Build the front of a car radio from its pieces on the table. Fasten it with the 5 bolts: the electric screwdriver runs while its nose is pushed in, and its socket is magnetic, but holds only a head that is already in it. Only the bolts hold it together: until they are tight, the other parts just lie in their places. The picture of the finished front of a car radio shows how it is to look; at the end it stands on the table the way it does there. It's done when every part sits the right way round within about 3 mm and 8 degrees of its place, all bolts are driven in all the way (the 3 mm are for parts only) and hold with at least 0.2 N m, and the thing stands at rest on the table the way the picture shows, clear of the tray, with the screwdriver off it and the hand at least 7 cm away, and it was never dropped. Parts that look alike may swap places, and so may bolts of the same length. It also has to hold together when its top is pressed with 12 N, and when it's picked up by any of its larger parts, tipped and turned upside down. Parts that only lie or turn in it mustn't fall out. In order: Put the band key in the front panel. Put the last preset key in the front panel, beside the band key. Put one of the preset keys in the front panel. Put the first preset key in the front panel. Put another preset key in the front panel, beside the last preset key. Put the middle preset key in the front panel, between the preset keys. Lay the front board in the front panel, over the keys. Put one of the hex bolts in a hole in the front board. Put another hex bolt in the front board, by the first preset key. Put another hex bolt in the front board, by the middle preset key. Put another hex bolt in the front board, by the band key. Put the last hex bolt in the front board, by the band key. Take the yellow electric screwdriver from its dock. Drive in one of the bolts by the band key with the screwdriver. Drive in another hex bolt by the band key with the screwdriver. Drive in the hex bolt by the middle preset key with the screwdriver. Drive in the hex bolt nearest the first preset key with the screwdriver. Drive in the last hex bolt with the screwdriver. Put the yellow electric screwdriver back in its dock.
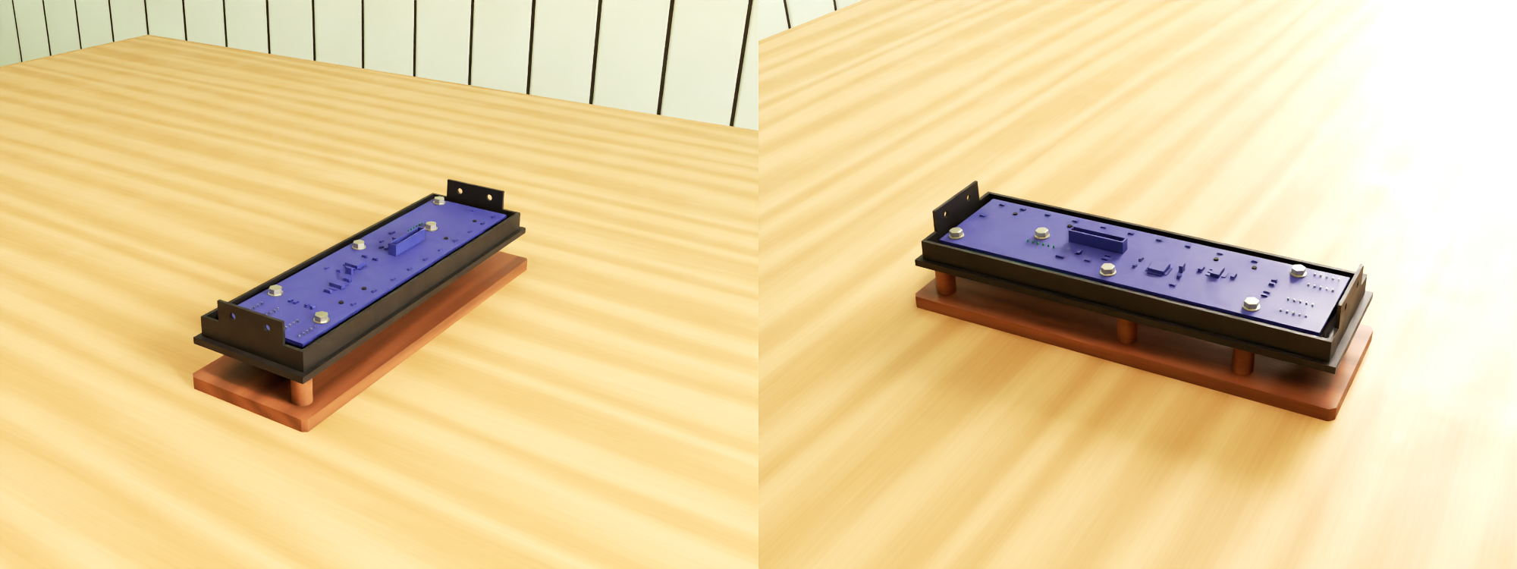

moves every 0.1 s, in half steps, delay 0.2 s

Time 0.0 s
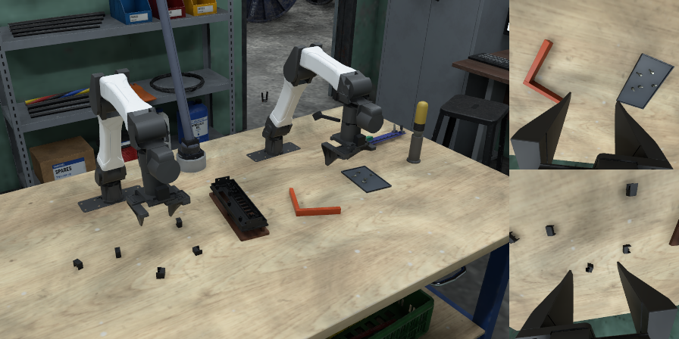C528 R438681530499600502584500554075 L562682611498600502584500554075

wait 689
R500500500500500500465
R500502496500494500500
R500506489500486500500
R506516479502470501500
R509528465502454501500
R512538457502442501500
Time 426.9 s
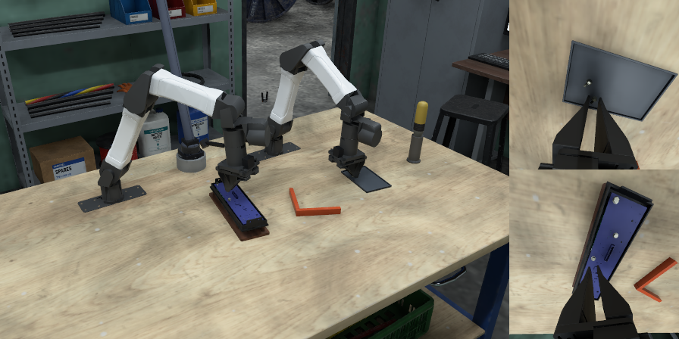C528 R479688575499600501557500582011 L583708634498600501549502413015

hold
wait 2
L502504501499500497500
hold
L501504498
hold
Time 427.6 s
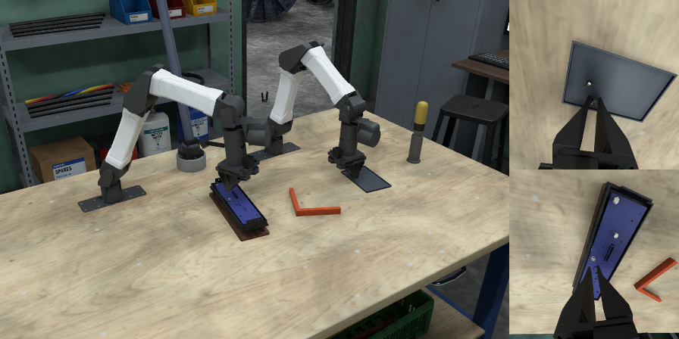C528 R479688575499600501557500582011 L583708635500600501550501413015

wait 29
L500504500500500500492
hold
L500504500
hold
L498502499
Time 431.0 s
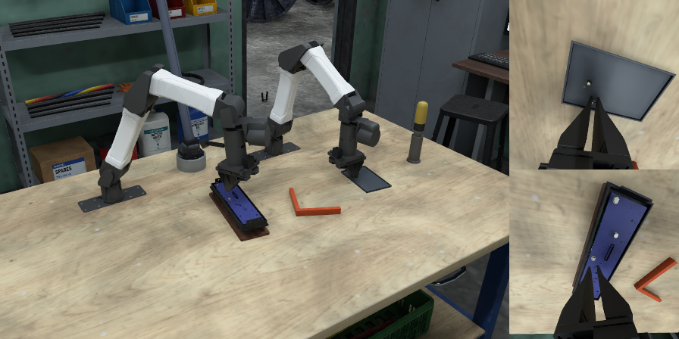C528 R479688575499600501557500582011 L583708634500600500550500413008

L500500500500500500497
L501496503500496500500
L501492503500492500500
L507490505501484498500
L510490502501476498500
L512494502500470500500
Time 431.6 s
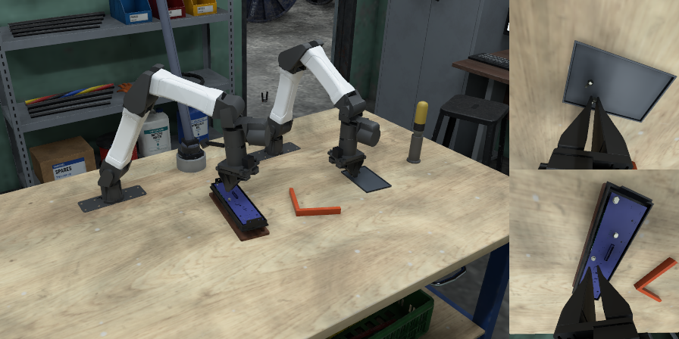C528 R479688575499600501557500582011 L583708635499600501553501415008

L511500504500472500500
L509506505500478500500
L505510504500486500500
L504510501500492500500
L502508501
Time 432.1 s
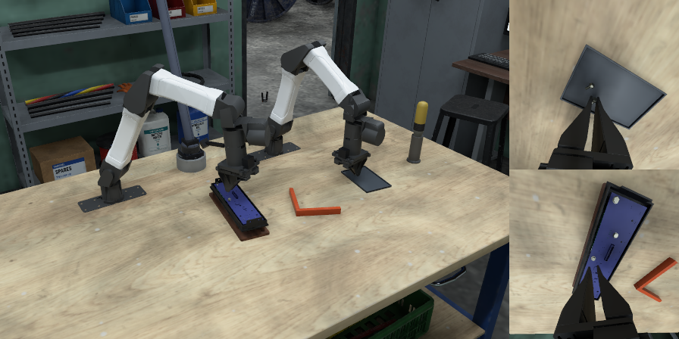C528 R479688575499600501557500582011 L585708636500600501570501428008

hold
L499506502
hold
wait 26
L499504502500498500507
hold
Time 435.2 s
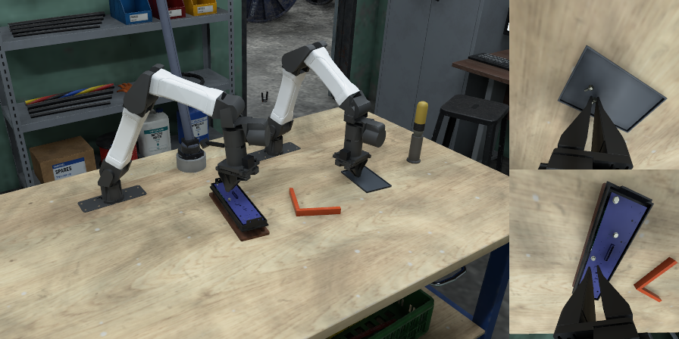C528 R479688575499600501557500582011 L585708636500600500570500429008

hold
L499500504
L497496503501500503500
L494488500501506503500
L494480498500512500500
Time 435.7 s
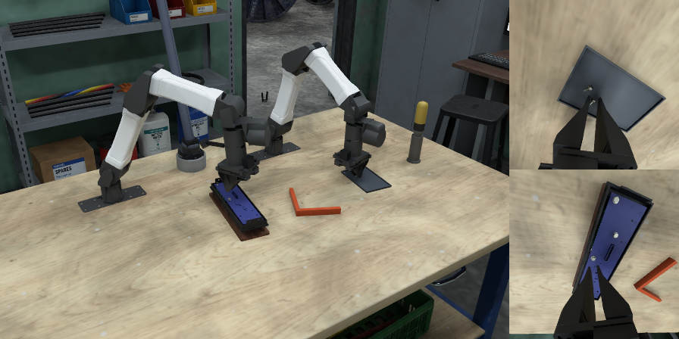C528 R479688575499600501557500582011 L585708636502600500571499430015

L496474494499520497500
L493476489499526497500
L493482489500526500500
L495488492500522500500
L496490494500516500500
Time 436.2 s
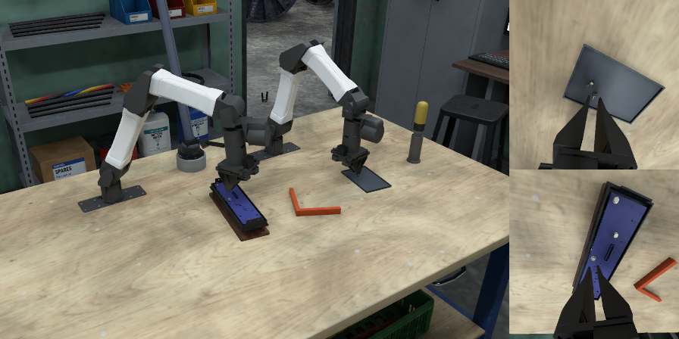C528 R479688575499600501557500582011 L584704635500600500562500421015

L498492495500510500500
hold
hold
hold
hold
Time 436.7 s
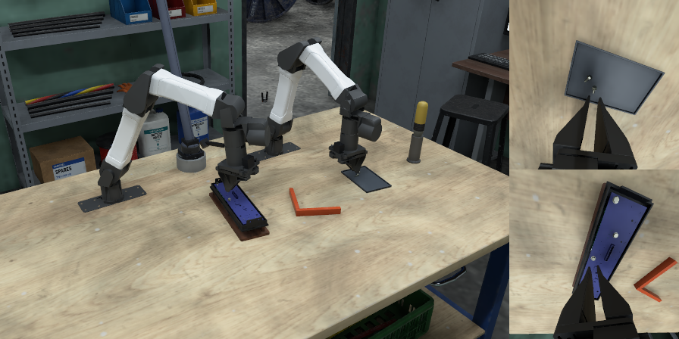C528 R479688575499600501557500582011 L583703634499600501552501415015

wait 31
L501498498
L501502498
L499510497501500498500
L496518499500498500500
L495524502500496500500
L497528501500494500500
L497526503
L497520501502496501500
L497512501
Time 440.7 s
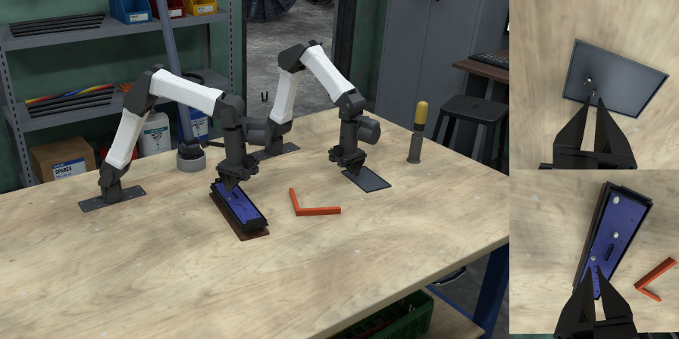C528 R479688575499600501557500582011 L583707634500600500555500416015

hold
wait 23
L497510501502500501485
hold
hold
hold
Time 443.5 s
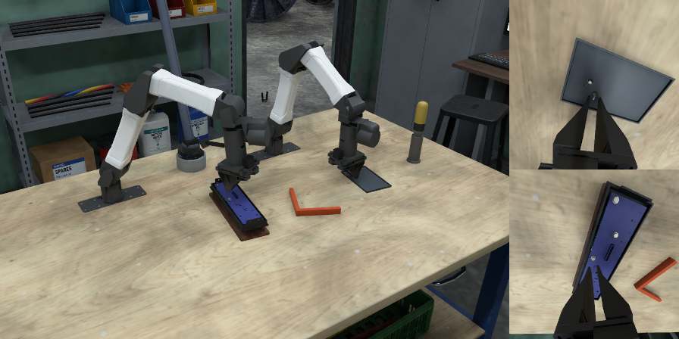C528 R479688575499600501557500582011 L583708634501600501556500417015

R503496499501498498506
R508498497495492496500
R517502494490484492497
R533506487480470486500
R548506486473458481500
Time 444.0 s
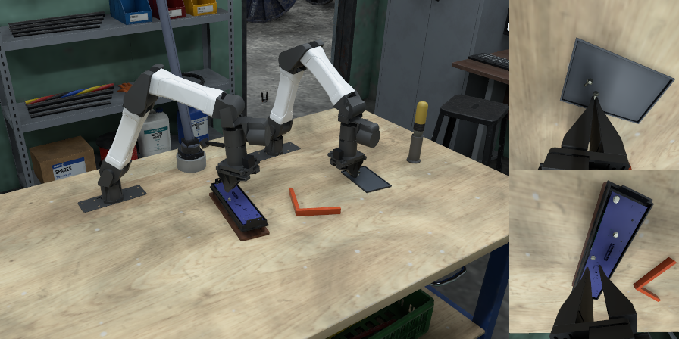C528 R479688575500600500555500584017 L583708634501600501556500417002

R561502487465450478500
R570496486459446478500
R573492489456446479500
R576490492455446483500
R575492498454450487500 L497502501
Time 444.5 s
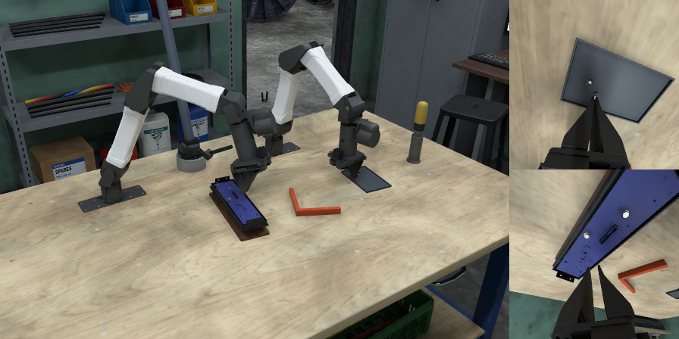C528 R492690572519596480524516596014 L583708634501600501556500417002

R573494504450452490500 L496492499499496502500
R569498515448452491500 L489478489497488501500
R566498523445454494500 L481466478496476500500
R560494533442458495500 L467462464493460502500
R555488540439462496500 L451464454490444505500
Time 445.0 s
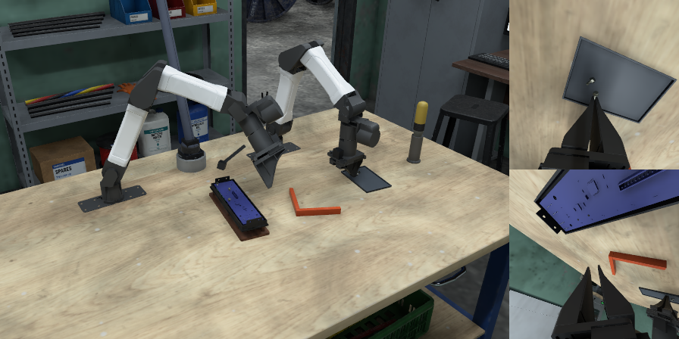C528 R512687573548576456485557581014 L581706633500600501560501420002

R544482549439466498500 L437468446491436507500
R536482556438470500500 L424470441491432512500
R521492563439474503500 L414472440493430512500
R508506565440480505500 L406472443494430515500
R494516562446486507500 L402472444497430518500
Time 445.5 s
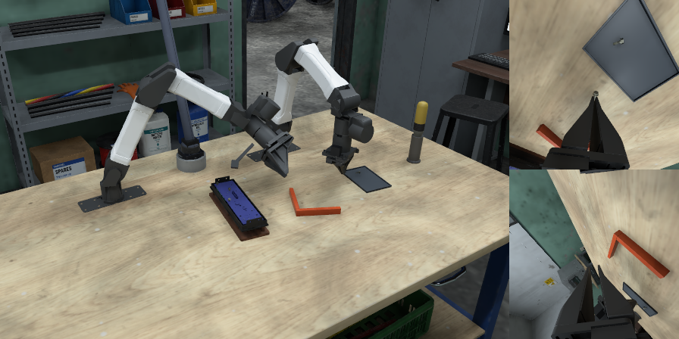C528 R524683582565550442470586541014 L568699623496600493589501453002

R486516555454490508500 L402470444501432520500
R482512542465494508500 L398464442503434520500
R484510530476498506500 L398460447503438520500
R488508519485498505500 L405464458504444518500
R491508512490500503500 L416472468506450517500
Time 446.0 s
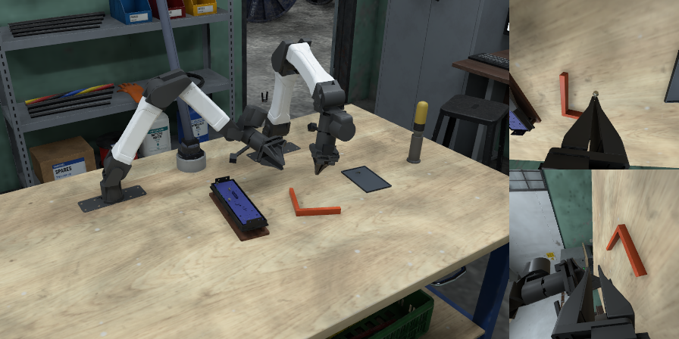C528 R523684596570527434463593498014 L544692608487598486598514511002

R493506506495500502500 L434480475505462515500
L455484479505474510500
L471488485503484508500
L482494491502490505500
R499506502 L491498496
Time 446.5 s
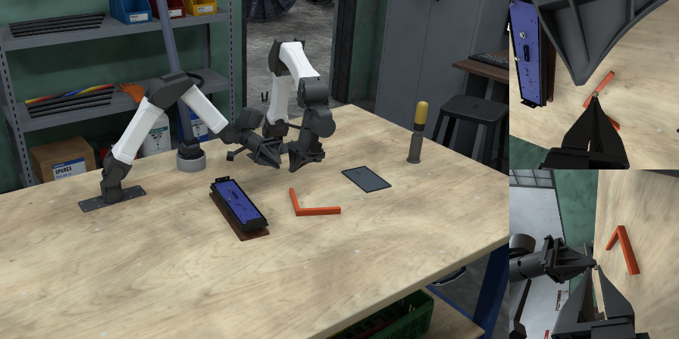C528 R522685599570524433461592492014 L526685601480597484584525548002

hold
hold
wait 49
R503504499
R506504496
R513504494
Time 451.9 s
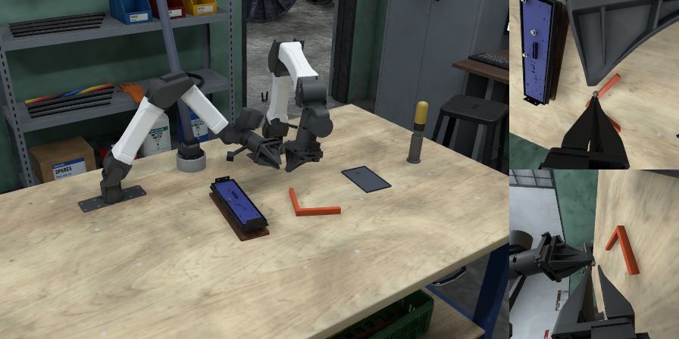C528 R522685599570524433461592492014 L524684600479596484582526551002

R519502488
R521502484
R518502487
R511502493
hold
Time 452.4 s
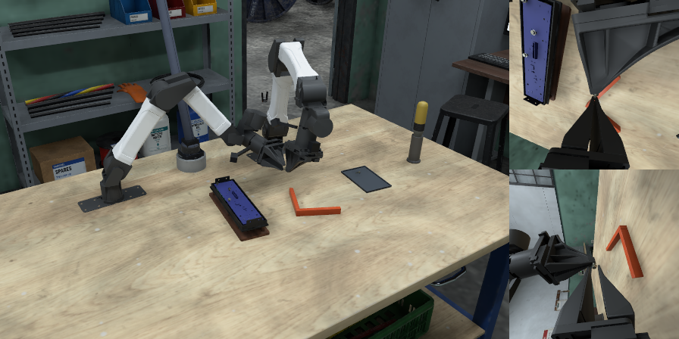C528 R525685597570524433460591491014 L524684600479596484582526551002

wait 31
R504500500500500500486
hold
hold
hold
L496500499500500500515
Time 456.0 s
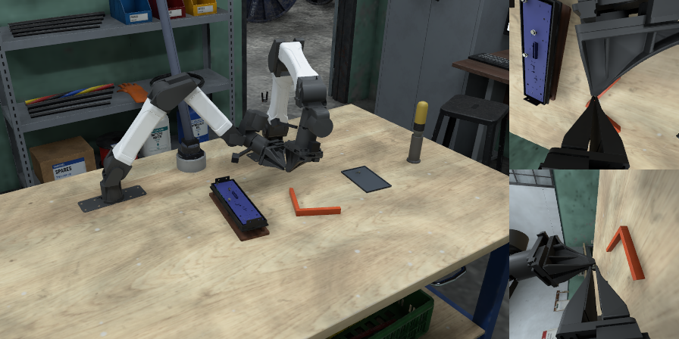C528 R525685596570524433460591491006 L524684599479596484582526551002

L496500499500500500510
L498500499
hold
hold
L503492497
L513484499500502500500
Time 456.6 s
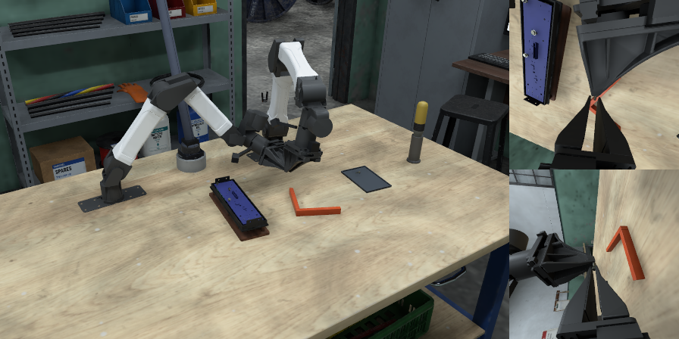C528 R525685596570524433460591491006 L524684599479596483582526551012

R499498502 L533482504498512495506
R494496504502498501500 L558490516497524490500
R497490490507496503500 L579512530495538485496
R507482475512494507500 L592530545494550483500
R521474455522492510500 L593538554496556482500
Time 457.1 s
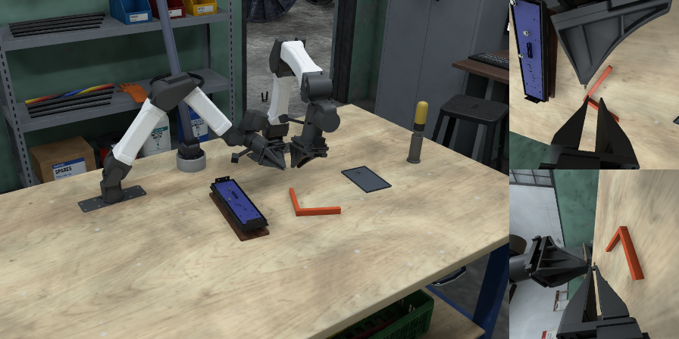C528 R525685596570525433459591492006 L532682601482597484588523541018

R529472430529492513500 L592536556496558482500
R523478410537492516500 L594532557498560482500
R511492404542492520500 L598530563498562482500
R488508406547496524500 L597530566500564483500
R469520411550498525500 L591530571504566484500
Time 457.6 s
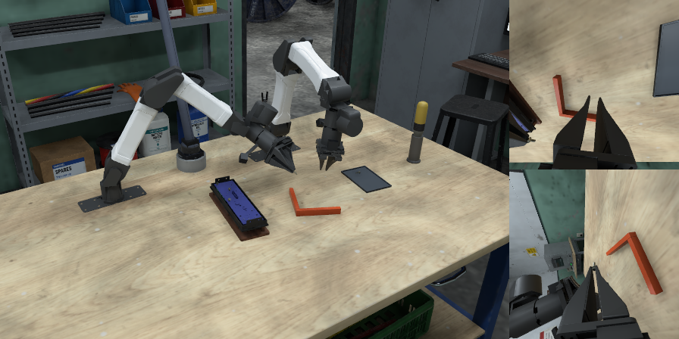C528 R530682581570548447448585509006 L556691614490599488599509494014

R451522421555502525500 L586532571506570485500
R436518431559506524500 L580530571507570488500
R426508447562510521500 L568528568508566490500
R417502458564512518500 L557524560507560492500
R414500474563516515500 L538518546506546496500
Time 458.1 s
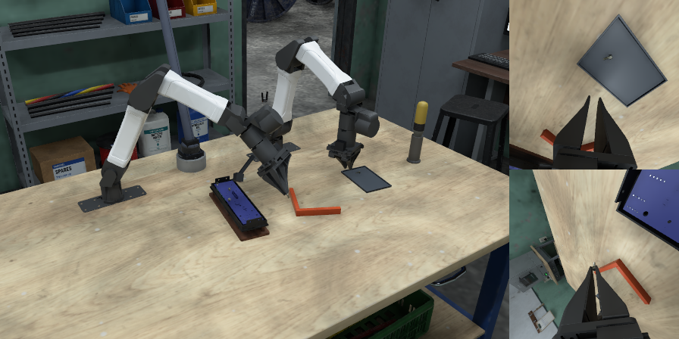C528 R517689560552583480431555547006 L579699633498600497576499435014

R412504484563518515500 L524512533505532498500
R417504494562520517500 L513506522503520499500
R421500500559522514500 L507504515503514499500
R438496505550520510500
R453500506540518507500
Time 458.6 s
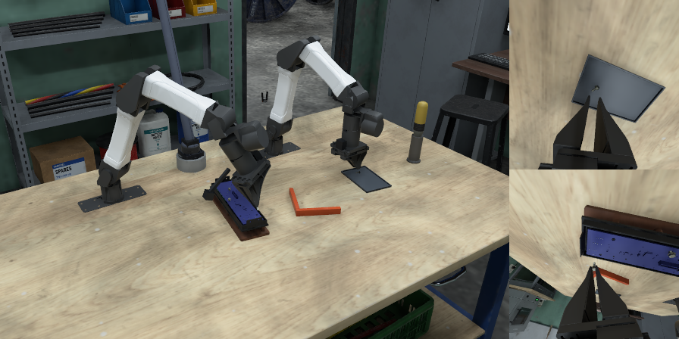C528 R497692557539591517434514574006 L585702640500600500557501418014

R471502504528512504500
R483506504516508502500
R490510503510504502500
R495512502
hold
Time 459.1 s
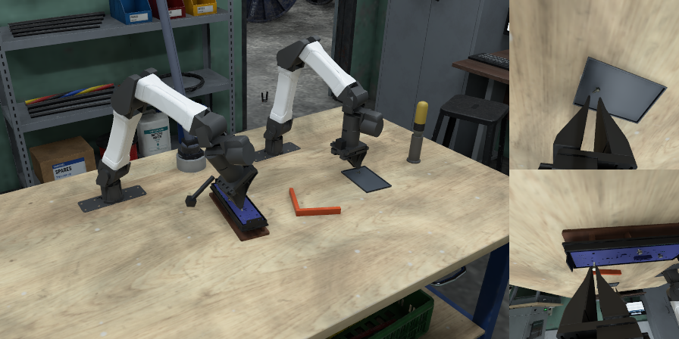C528 R489693558537586535443491582006 L585703641500600501556501417014

hold
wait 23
R498504499498500499500
R498506499494500498500
R497508497493502497500
R499508497493502497500
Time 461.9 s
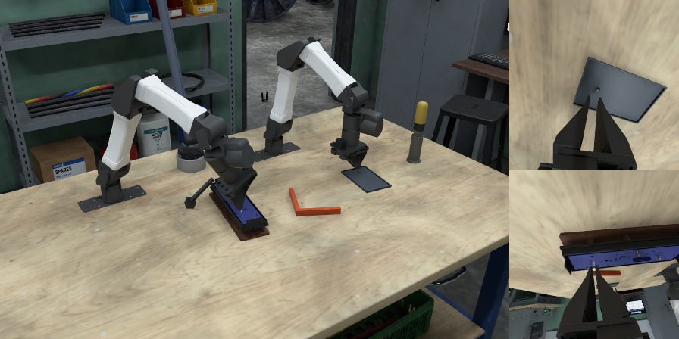C528 R488694558537586536443491581006 L585703641500600501556501417014

R500506500
R502504501496500499500
R496504499
R493502495497500501500
R493500495
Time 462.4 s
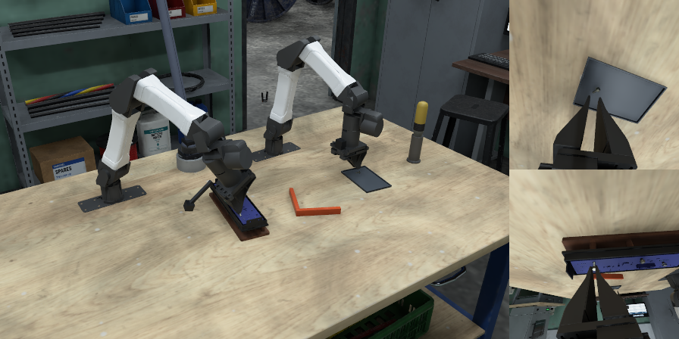C528 R488696558539587532443495582006 L585703641500600501556501417014

R493500495497500503500
R499506497497500507500
R506512500495500513500
R503514497492500514500
R497512492491498512500
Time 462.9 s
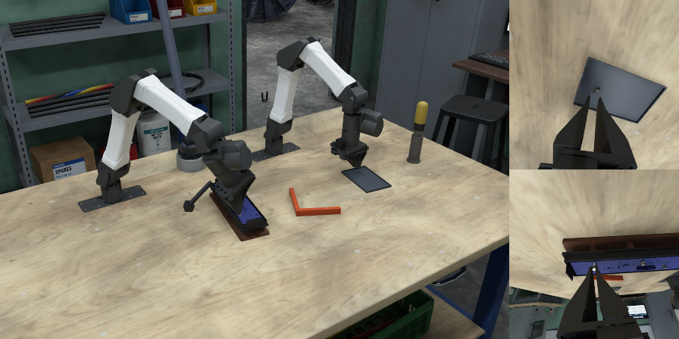C528 R488697557537587531443495582006 L585703641500600501556501417014

R491510490491498512500
R489510489491498514500
R489508494490498515500
R492508499487500517500
R494506504487500518500
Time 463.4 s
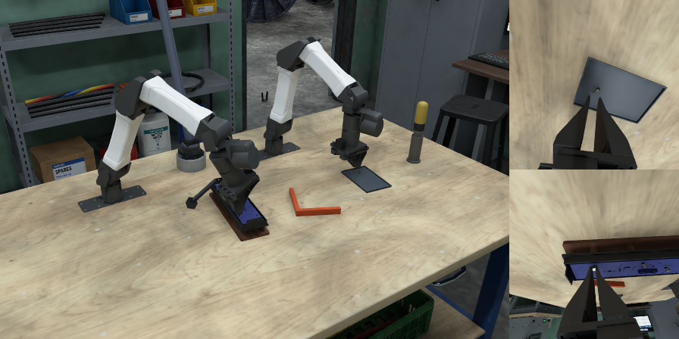C528 R488698557528592527442494581006 L585703641500600501556501417014

R497506507489500517500
R495506509494498515500
R491506507498498512500
R488506504
R487504501500500504500
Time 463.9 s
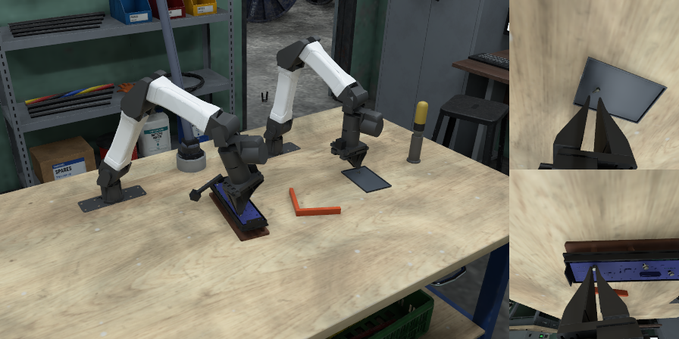C528 R488697557519597518442496581006 L585703641500600501556501417014

R492504503
R497502503
hold
R496502500
R496502500
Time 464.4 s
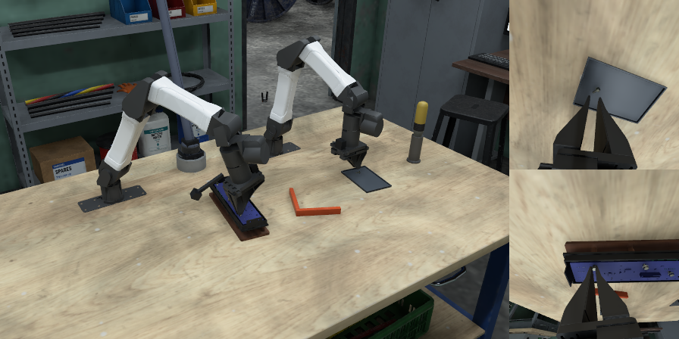C528 R488697557518597518442496581006 L585703641500600501556501417014

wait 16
R496502500501500503514
R496502500501500503504
R499500502
R502496501500500500500
R501492498
R500480500
